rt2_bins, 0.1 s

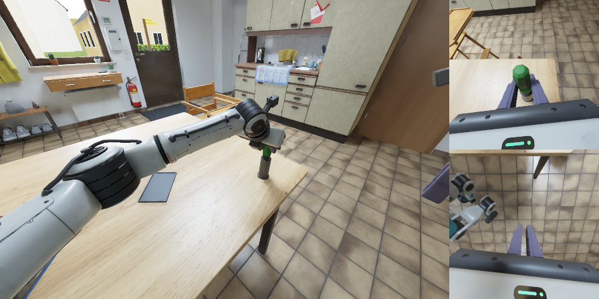R 369 -400 213, 0 1 -100, 59 -81 -1, 10. L 659 -164 128, 57 -41 -71, -58 -81 0, 30. Base. Camera 159 0 448, 84 0 -55, 0 -100 0

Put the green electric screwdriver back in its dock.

0 128 128 128 128 128 128 234 128 128 127 128 128 128 255 128 128 128
